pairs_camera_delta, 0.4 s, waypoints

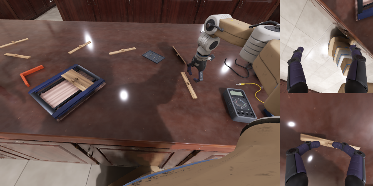R 310 -91 737, 4 58 81, 29 77 -56, 30, tips 0 -24 130, 0 23 131. L -510 115 279, -1 64 77, 79 -47 40, 126, tips 0 75 146, 0 -74 147. Base. Head -28 50. Camera 549, 0 -64 -77

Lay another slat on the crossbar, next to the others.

R: position x=-5 y=+7 z=-2 rotation rx=-4.0 ry=+4.0 rz=+9.1 grip=+1 thumb thumb_x=+0 thumb_y=-1 thumb_z=+0 index index_x=+0 index_y=+1 index_z=+0 | L: position x=+0 y=+0 z=+0 | base forward=+0 left=+0 turn_left=+0.0
